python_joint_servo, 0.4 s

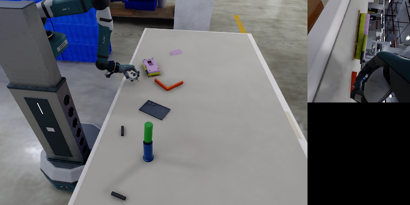R joints 76 72 121 -82 -57, 161 -483 791, -34 -73 -59, 83 -53 18, 0, tips 17 37 106, 19 52 108, 7 44 67. Torso joints 710. Base. Camera -901 -732 1551, 74 10 -66, 14 -99 0
arm.servo_j([1.324, 1.265, 2.114, -1.433, -1.001])
arm.gripper.move(0.000)
arm.move_thumb(0.017, 0.037, 0.106)
arm.move_index(0.019, 0.052, 0.108)
arm.move_middle(0.007, 0.044, 0.067)
torso.move(0.710)
base.move(0.000, 0.000, 0.000)

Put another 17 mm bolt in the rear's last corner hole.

arm.servo_j([1.341, 1.156, 2.146, -1.220, -0.727])
arm.move_thumb(0.017, 0.040, 0.105)
arm.move_index(0.019, 0.049, 0.106)
